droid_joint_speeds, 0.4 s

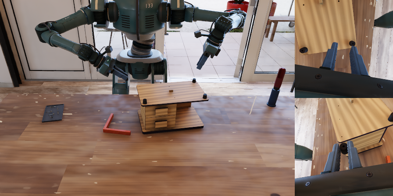R joints 73 51 -86 108 -59 43 -57, 424 -50 228, -3 82 -57, 100 4 0, 16. L joints 80 75 -73 107 -70 89 -67, 399 303 277, -6 -37 -93, -99 17 0, 26. Torso joints 427. Base. Camera 1469 74 753, -85 -1 -53, -2 100 0

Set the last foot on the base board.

[-0.15, -0.36, 0.07, -0.49, 0.37, 0.40, -0.69, 1.00, 0.01, 0.00, 0.01, 0.00, 0.01, 0.01, 0.01, 0.76, -0.006, 0.000, 0.000, 0.000]
